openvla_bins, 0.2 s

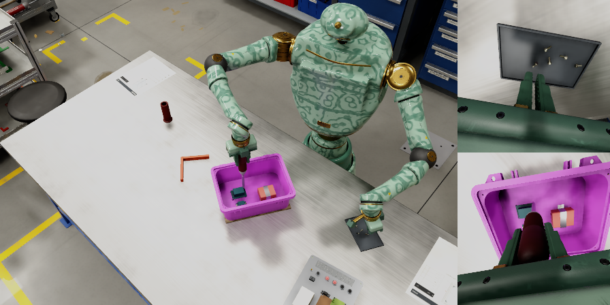R 54 35 1687, 6 64 77, 95 -27 15, 35. L 550 298 1644, 24 59 77, -19 -75 64, 7. Base. Camera 1521, -6 -64 -76

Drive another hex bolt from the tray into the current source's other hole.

128 129 129 128 128 128 52 128 128 128 128 128 128 19 128 128 128
